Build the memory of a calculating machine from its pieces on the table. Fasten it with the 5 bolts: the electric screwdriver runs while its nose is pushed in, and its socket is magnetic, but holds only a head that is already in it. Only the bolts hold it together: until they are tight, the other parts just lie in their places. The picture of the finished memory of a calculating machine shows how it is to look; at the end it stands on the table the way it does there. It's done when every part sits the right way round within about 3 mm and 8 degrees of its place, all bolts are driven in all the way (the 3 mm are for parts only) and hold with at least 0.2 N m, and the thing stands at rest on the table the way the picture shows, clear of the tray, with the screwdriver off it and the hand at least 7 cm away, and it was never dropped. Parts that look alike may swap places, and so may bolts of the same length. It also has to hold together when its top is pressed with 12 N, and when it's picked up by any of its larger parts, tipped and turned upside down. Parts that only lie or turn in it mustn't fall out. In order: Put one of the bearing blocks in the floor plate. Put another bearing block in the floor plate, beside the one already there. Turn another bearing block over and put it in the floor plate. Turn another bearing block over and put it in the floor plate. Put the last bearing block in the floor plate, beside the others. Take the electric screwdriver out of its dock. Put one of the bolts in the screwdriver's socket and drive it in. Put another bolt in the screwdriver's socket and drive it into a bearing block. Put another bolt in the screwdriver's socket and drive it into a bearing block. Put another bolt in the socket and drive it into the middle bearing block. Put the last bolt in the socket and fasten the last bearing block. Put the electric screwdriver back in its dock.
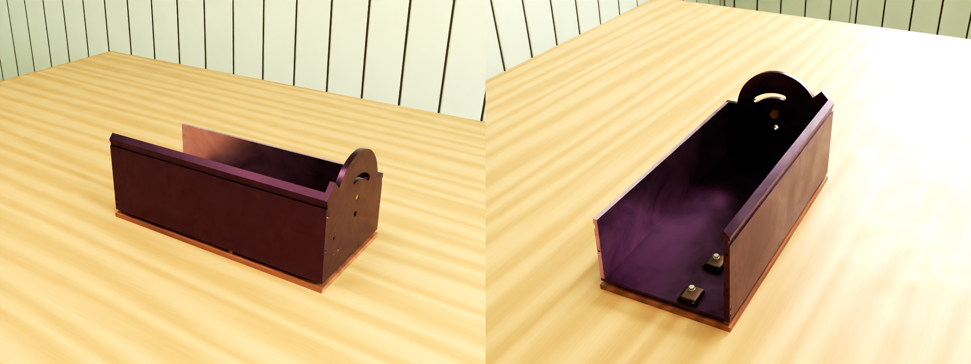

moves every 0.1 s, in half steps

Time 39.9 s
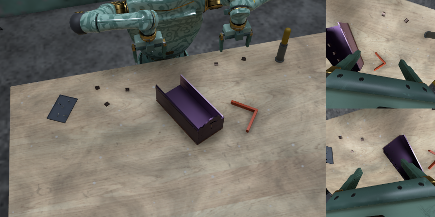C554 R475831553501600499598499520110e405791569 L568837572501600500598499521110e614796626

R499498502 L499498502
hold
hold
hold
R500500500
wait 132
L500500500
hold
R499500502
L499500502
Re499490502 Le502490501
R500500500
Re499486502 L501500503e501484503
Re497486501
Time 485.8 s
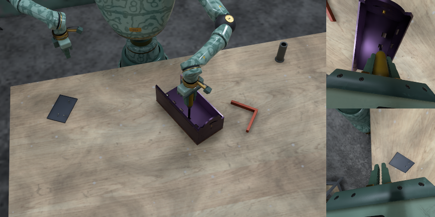C554 R377855582500600499545499411007e321800629 L516867521499600498423498436031e556811582

hold
hold
hold
hold
hold
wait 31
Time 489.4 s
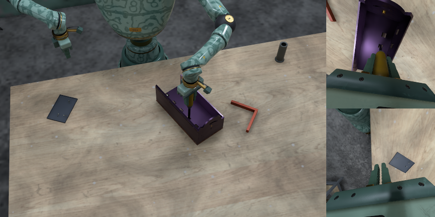C554 R377855582500600499545499411007e321800629 L516867521499600498423498436031e556811582

hold
hold
hold
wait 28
R501502496500498500500 L500508502
R499510485500492500500 L500494502
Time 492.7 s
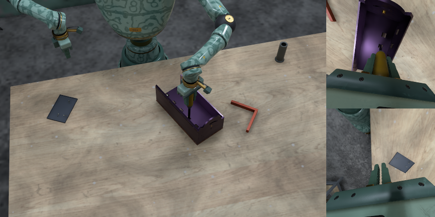C554 R377855582500600499545499411007e321800629 L516867521499600498423498436031e556811582

R498522473500486500500 L500476502
R497534458500478500500 L500450502
R498546446500472500500 L498418502
R497554432500464500500 L493400505
R495560421500460502500 L486394507500498500500
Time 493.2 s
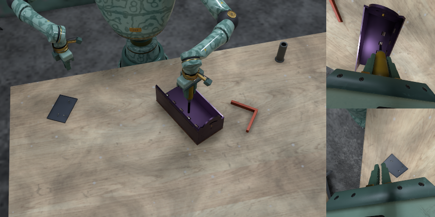C554 R377864572500600500561500421007e326805621 L515854521499600498424498436031e558803580

R496562415498458502500 L469402518500496500500
R498564416498458500500 L453418535500492500500
R496566415498458500500 L436440549500490500500
R496568415498460500500 L423462559502488500500
R499562422498462500500 L418482564502486500500
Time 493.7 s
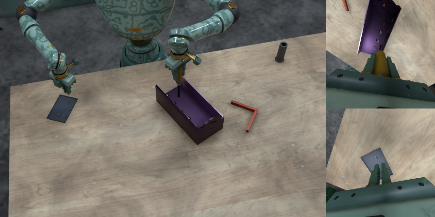C554 R376881549500600500586500449007e337812606 L504834529499600497428498431031e557792578

R501554431496464501500 L418490566502486500500
R501540449496472501500 L417492570502486500500e469490483
R500526465498482500500 L417492570500486500500
R498514479498490500500 L417492570500486500500
R500508490 L415490569502486500500
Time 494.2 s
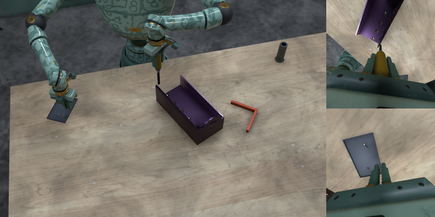C554 R376893535501600500596499473007e347816597 L480832548500600498438498421031e548787573

R501502496498498502500 L413488567502486502500
L414488565500488502500
L416490565500488500500
L420492564500486500500
L432494557500488500500
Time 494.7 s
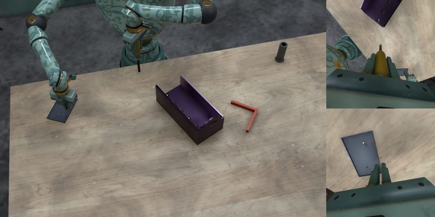C554 R376893534500600499596500474007e348816597 L458830565500600498449498414031e531780567

L447494546500492502500
L464498531502494502500
L480502518
L490502508
Le496508499
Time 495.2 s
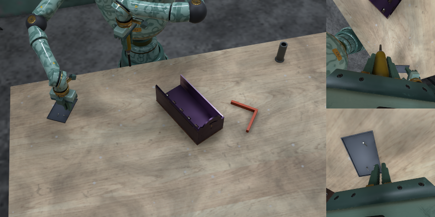C554 R376893534500600499596500474007e348816597 L449830572499600498453498412031e522778566

hold
hold
hold
hold
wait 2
B501496500
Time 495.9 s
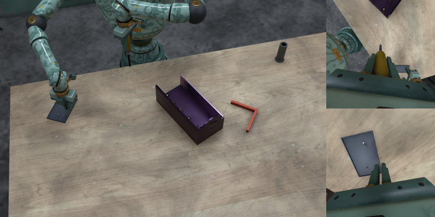C554 R376893534500600499596500474007e348816597 L449830572499600498453498412031e522779566

B504486500
B507473500
B509465500
B508467500
B505479500
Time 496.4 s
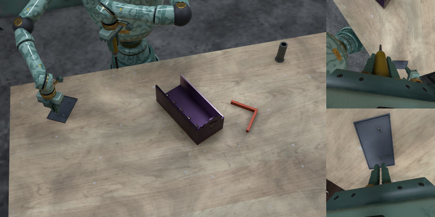C554 R360894531500600499596499474007e334816595 L433830569500600499452499412031e508779564

hold
hold
hold
hold
hold
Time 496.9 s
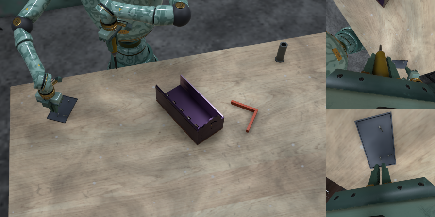C554 R360894531500600499596500474007e332816594 L433830569499600498453498412031e507779563

hold
hold
hold
hold
hold
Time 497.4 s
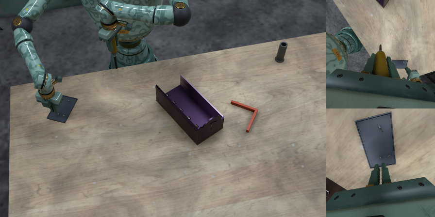C554 R360893531500600499596500474007e332816594 L433830569499600498453498412031e507779563

hold
hold
hold
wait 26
R500502500
R500512500
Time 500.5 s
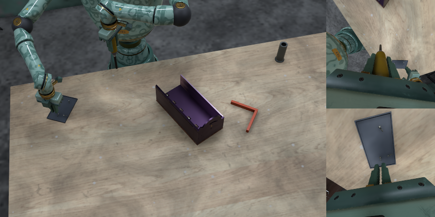C554 R360894531500600499596500474007e332816594 L433830569499600498453498412031e507779563

R502524498500502500500
R502536498
R502542498500502500500
R502534500
R500520500
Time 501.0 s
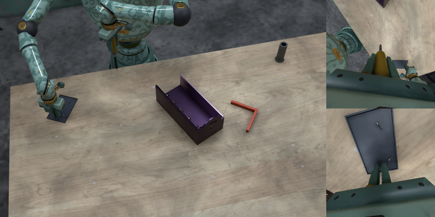C554 R361903530500600499596500472007e337821593 L433830569499600498453498412031e507779563

R500510502
R500506502
R500504500
R500502500
R500502500
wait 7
R500500500
R498498500
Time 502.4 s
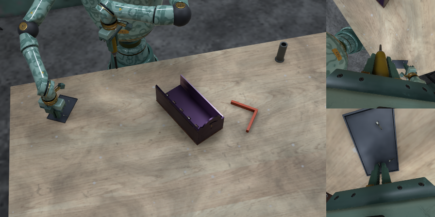C554 R361904531500600499596500472007e338822593 L433830570499600498453498412031e507779563

hold
hold
R500498502500500500493
hold
hold
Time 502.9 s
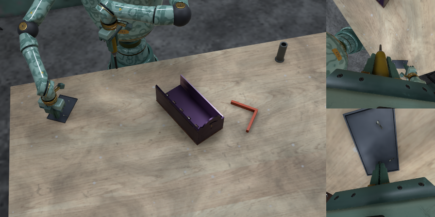C554 R361904531500600499596500472002e337821593 L433830569499600498453498412031e507779563

hold
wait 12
R502492502 L500504502
R502480502 L502516500
R507464504500502498500 L502526500
R519450508504504493500 L502532502
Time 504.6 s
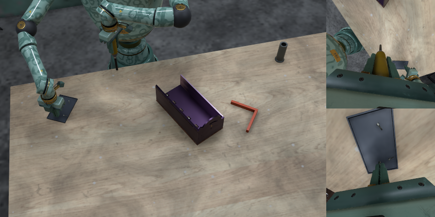C554 R361900531501600499596499472002e335820594 L434834569499600498453498412031e507781563

R535450518510510484500 L502528502
R559464532516518473500 L500514502
R575478541522522466500 L500502500
R580488546524524464500 L500498500498498500500
R584490547527526463500
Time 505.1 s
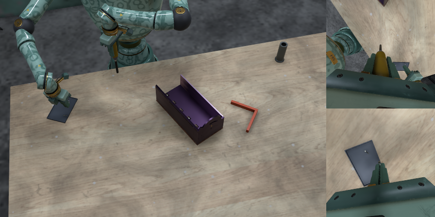C554 R377892539524596512588483456002e333819595 L434838569499600498453498412031e507784563

R588490548531526462500e513536513 L500498502500500500500
R590488547531524462500
R590486545533522464500
R588484544534522467500
R587484544536520467500
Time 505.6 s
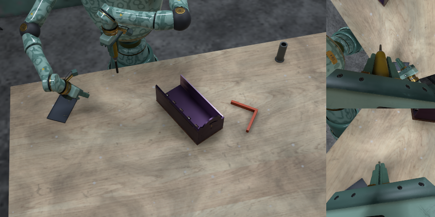C554 R400888551557577528568474432002e338828598 L433838569499600498453498412031e507784563

R583484543538518467500
R583484543538516467500
R583484543540516468500
R583482543540514470500
R577480542539512472500
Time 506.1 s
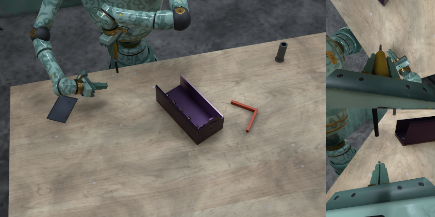C554 R422884562580544540550485415002e347839602 L433838569499600498453498412031e507784563

R568482536536508475500
R557484529531506478500
R544488522524504483500e536526514
R529492517515502489500
R514496509
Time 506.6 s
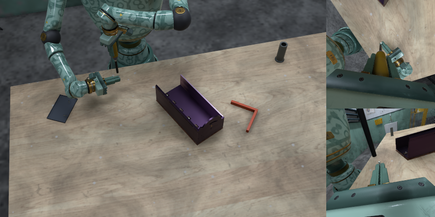C554 R436880569588519544545499411002e356846605 L433838569499600498453498412031e507784563

R503500503502500498500
hold
R500498500
hold
hold
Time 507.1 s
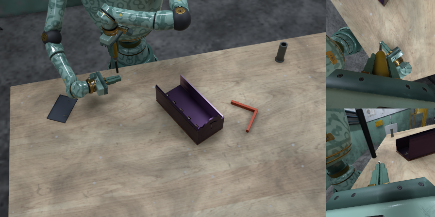C554 R437880569588517544545500411002e356846605 L433838569499600498453498412031e507784563

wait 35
L502498500
L509506498
L513516497
L511518498
L506516499
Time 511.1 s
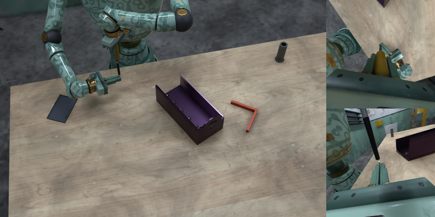C554 R437880569588517544545500411002e356846605 L435841569499600498453498412031e509787563

L502510500
L500506502
L498504502
hold
L500502502
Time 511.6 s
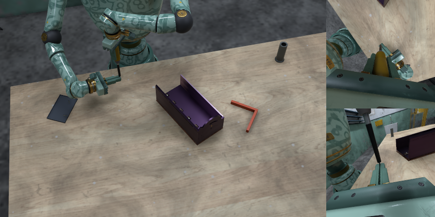C554 R436880569588517544545500411002e356846605 L435843568499600498453498412031e509788563

hold
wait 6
L500500500
L500498498
L502498500
hold
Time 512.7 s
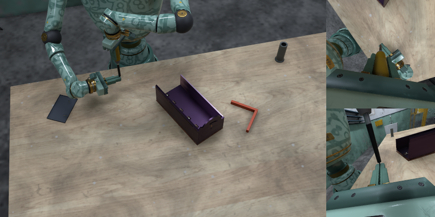C554 R437880569588517544545500410002e356846605 L436843568499600498453498412031e509788563

L503500505
L501500504
L499500504
L495498503
L496498501
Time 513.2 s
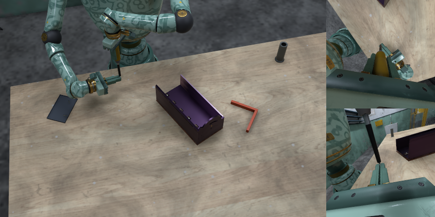C554 R437880569588517544545500411002e356846605 L436843569499600498453498412031e509788563

L498498500
L500500498500492502500
L502500500500480502500
L502498500500472500500
L502498502500470500500
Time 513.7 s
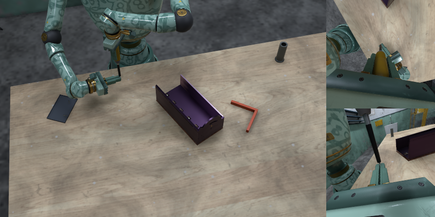C554 R437880569588517544545500411002e356846605 L436843568499600498464498407031e509786563

L500498502500468500500e500496500
L500500500500470500500
L500500500500470500500
L500498500500470500500
L502498502498470500500
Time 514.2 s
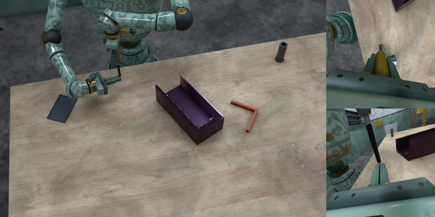C554 R437880569588517544545500410002e356846605 L436843568500600499492499400031e509784563

L502498502498470500500
L500498500500468500500
L500498500500468500500
L500498502498470500500
L500498502498470500500
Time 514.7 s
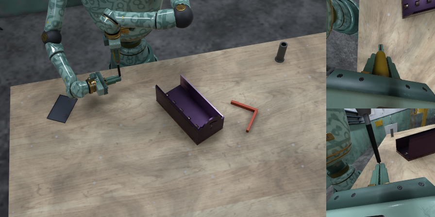C554 R437880569588517544545500410002e356846605 L436843568500600499518499402031e509781563

L500498502500470500500
L500498500500470500500
L500496500498470500500
L500496500498470500500
L500496500498470500500
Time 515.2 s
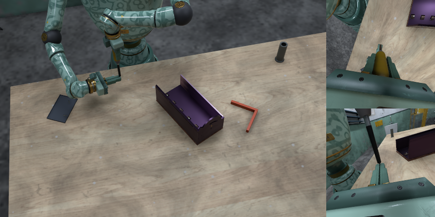C554 R437880569588517544545500410001e356846605 L436843568500600499547499412031e508778564

L500496500500470500500e500494500
L500496500498468500500
L500496500498468500500
L500496502498478500500
L502500502
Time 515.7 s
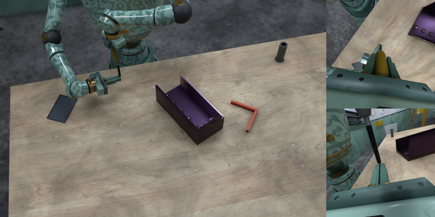C554 R437880569588517544545500410001e356847605 L436843568501600499569499427031e508775564

hold
hold
hold
hold
hold
L500500500
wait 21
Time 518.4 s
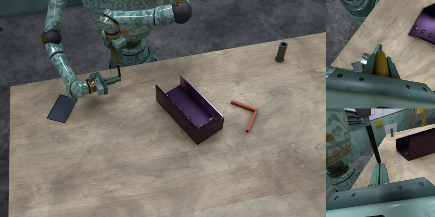C554 R437880569588517544545500410001e356847605 L436843568501600499569499428031e508775564

R500498500500500500515
R500498500500500500507
hold
R500500502
R496500501 L500490502
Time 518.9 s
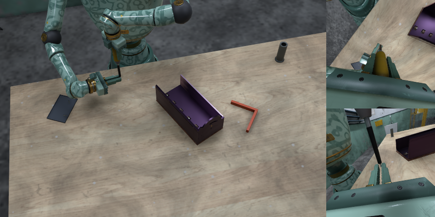C554 R436880569588517544545500410007e356846605 L436843568501600499569498428031e507775564

R483500494498500500500 L500478502
R466500486493500503500 L504462501500502500500
R451504481482498506500 L513448497500508500500
R441508479469494511500 L529448490500520500500
R435508479453488518500 L554464479500538500500
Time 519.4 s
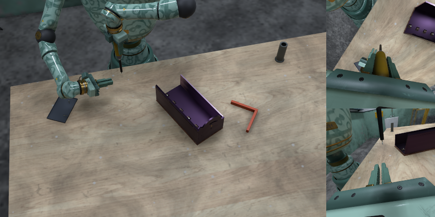C554 R427881565587527543546490412007e350843604 L439834567501600499564498423031e511770565

R433510481443484524500 L576482472500554500500
R433512481441480526500 L589494469500562500500
R431512480443476526500 L594498466500566500500
R431510480444472529500 L596500464500568498500e586544529
R431508480446468529500 L597500462500570498500
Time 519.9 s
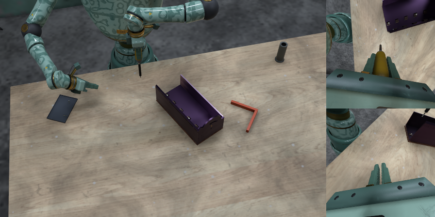C554 R406885559565569532570461440007e336833603 L464832558500600499507499400031e534778571

R429508480450466532500 L599500463498570498500
R426508482452464532500 L599502463498570500500
R427506480456460533500 L596506464500568500500
R427504480459458536500 L594516466500566498500
R425504479463456539500 L587534466498562498500
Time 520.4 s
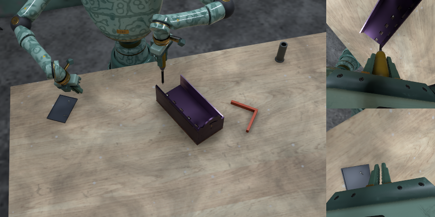C554 R387887554531594514595471487007e328821602 L489834548499600498447498415031e552787582

R427506480467456538500 L571552475498552500500
R433510481473458537500 L548568486500536500500
R444518485478466532500e494466488 L526578495500522500500
R465532490487478522500e502474484 L509580498
R482536496493488513500 L502574500
